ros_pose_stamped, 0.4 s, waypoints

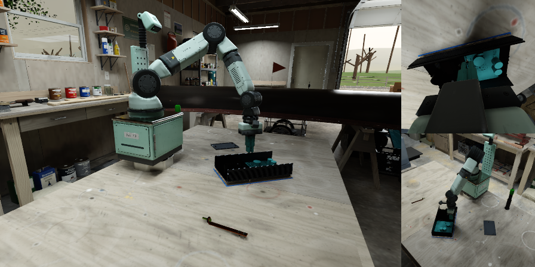R 427 148 93, 5 -2 -100, 80 60 3, 4. Camera 613 -800 418, -40 88 -26, 91 42 1
pose: {position: {x: 0.4268, y: 0.1484, z: 0.0931}, orientation: {x: 0.449, y: 0.893, z: 0.002, w: 0.025}}
gripper: {position: 0.0045}

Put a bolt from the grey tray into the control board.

pose: {position: {x: 0.4195, y: 0.1463, z: 0.0813}, orientation: {x: 0.434, y: 0.901, z: 0.003, w: 0.000}}
gripper: {position: 0.0000}
